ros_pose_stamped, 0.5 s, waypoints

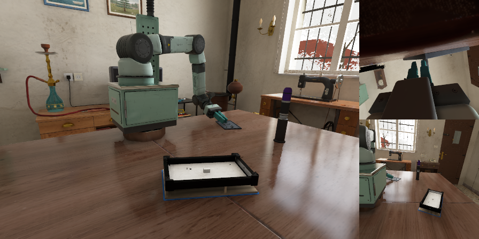R 84 436 31, 91 6 -41, -6 100 1, 12. Camera 793 -322 307, -81 53 -27, 54 84 2
pose: {position: {x: 0.0840, y: 0.4358, z: 0.0306}, orientation: {x: -0.025, y: 0.839, z: 0.020, w: 0.543}}
gripper: {position: 0.0116}

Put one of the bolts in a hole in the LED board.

pose: {position: {x: 0.0840, y: 0.4356, z: 0.0228}, orientation: {x: -0.029, y: 0.839, z: 0.023, w: 0.543}}
